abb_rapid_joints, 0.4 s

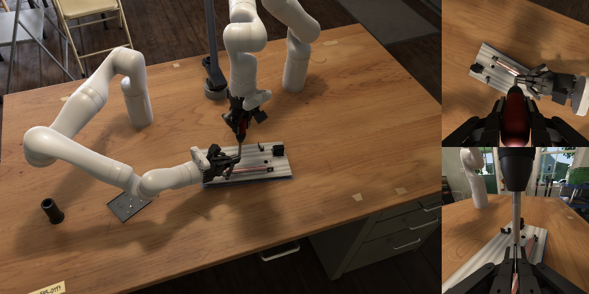R joints -42 89 -66 103 2 41 108, 427 -74 91, -25 93 -27, 97 26 0, 2. L joints 79 43 65 75 -38 85 -36, 423 -51 252, 1 1 -100, 32 -95 -1, 32. Camera 1155 -357 1109, -60 20 -77, 31 95 0
T_ROB_R: MoveAbsJ [-41.8,89.5,-65.8,102.9,2.2,41.1,108.1], vmax, fine, tool0;
T_ROB_R: g_MoveTo 1.6;
T_ROB_L: MoveAbsJ [79.3,42.8,65.5,75.0,-38.0,84.8,-36.3], vmax, fine, tool0;
T_ROB_L: g_MoveTo 32.4;

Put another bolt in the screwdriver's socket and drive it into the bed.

T_ROB_R: MoveAbsJ [-41.9,89.6,-65.9,102.8,2.1,41.3,108.2], vmax, fine, tool0;
T_ROB_R: g_MoveTo 0.3;
T_ROB_L: MoveAbsJ [79.4,42.7,65.6,74.6,-37.8,85.2,-36.5], vmax, fine, tool0;
T_ROB_L: g_MoveTo 0.0;
